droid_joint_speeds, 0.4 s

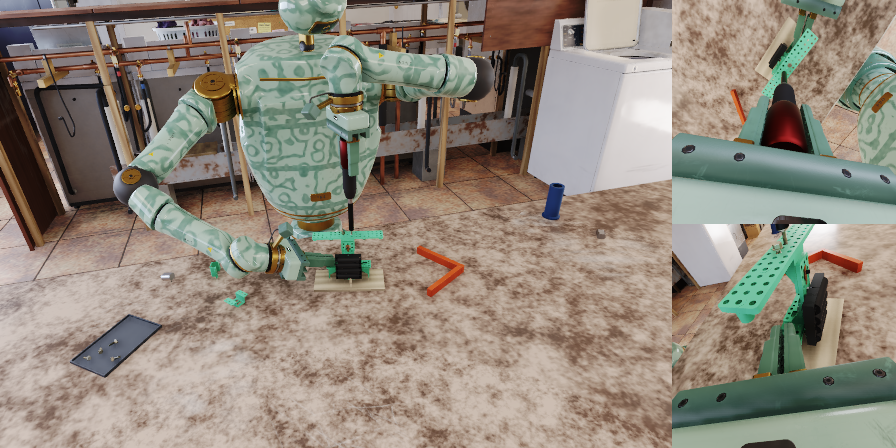R joints 69 43 -96 96 -40 44 -116, 415 -31 811, -17 93 -32, 98 18 0, 3. L joints 110 17 -79 104 147 -127 -125, 425 25 1046, 1 1 -100, -98 -18 -1, 35. Torso joints 260. Base. Camera 1264 -163 1392, -86 16 -49, 21 98 -5

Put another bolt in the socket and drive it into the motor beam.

[0.00, 0.00, 0.00, 0.00, 0.00, 0.00, 0.00, 0.94, -0.01, 0.01, 0.00, 0.01, -0.01, 0.00, 0.00, 0.99, 0.000, 0.000, 0.000, 0.000]
